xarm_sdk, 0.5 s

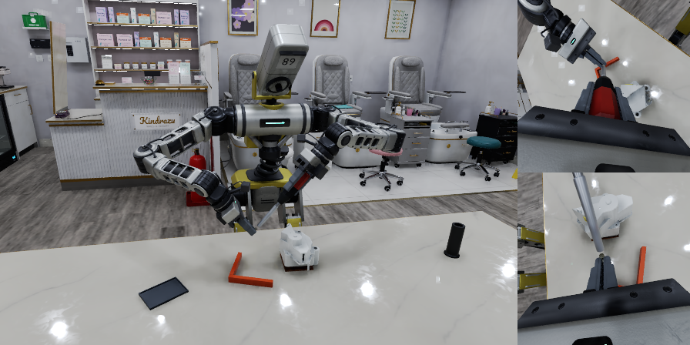R 441 -146 129, 0 63 -78, 100 0 0, 3. L 441 -24 259, 0 -64 -77, -50 66 -56, 33. Base. Camera 1329 -301 645, -92 18 -34, 19 98 1
right.set_servo_cartesian([440.8, -146.3, 129.0, -179.9, -39.0, 90.0])
right.set_gripper_position(20)
left.set_servo_cartesian([441.2, -23.7, 259.2, -144.0, -18.6, -156.1])
left.set_gripper_position(258)
base.move(0.0, 0.0, 0.0)

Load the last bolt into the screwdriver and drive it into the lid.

right.set_servo_cartesian([442.3, -138.3, 137.8, -179.9, -38.9, 90.1])
right.set_gripper_position(0)
left.set_servo_cartesian([440.8, -23.3, 260.2, -144.0, -18.7, -156.2])
left.set_gripper_position(181)
base.move(-0.1, 0.0, 0.0)
